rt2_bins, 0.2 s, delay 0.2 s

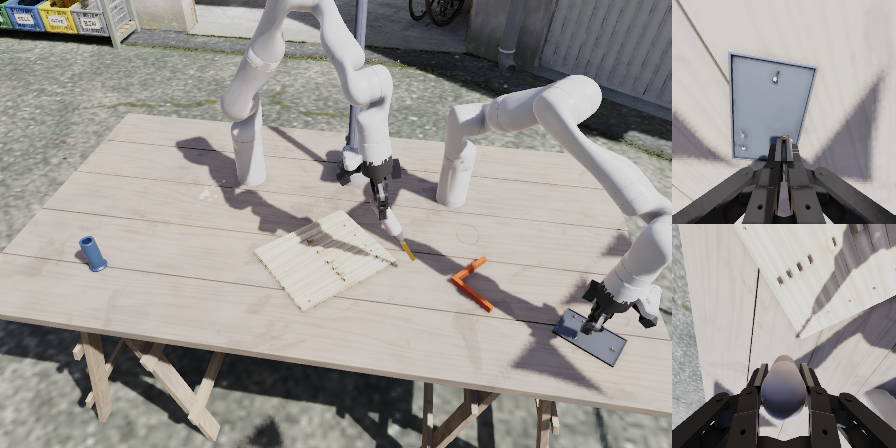R 400 125 225, 10 17 -98, -97 -22 -14, 35. L 550 639 59, -3 -11 -99, 92 -40 2, 2. Camera 1323 159 1017, -72 -12 -68, -16 99 0

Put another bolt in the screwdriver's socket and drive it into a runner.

0 128 128 128 128 128 128 179 117 102 131 118 118 81 255
